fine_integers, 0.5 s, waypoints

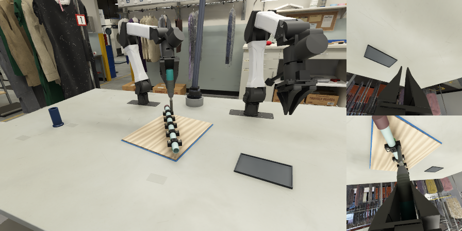R 228 -47 166, 65 31 -70, -43 90 0, 31. L 312 403 128, 40 14 -91, -32 95 0, 12. Camera 971 268 381, -84 -35 -41, -37 93 -4
22841,-4745,16635,-5204,22970,2183,3052,31230,40250,12820,-4338,26734,1011,1206

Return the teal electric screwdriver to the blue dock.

22908,-4675,19001,-5093,22918,2283,2079,31230,40253,12822,-4269,26765,965,1254
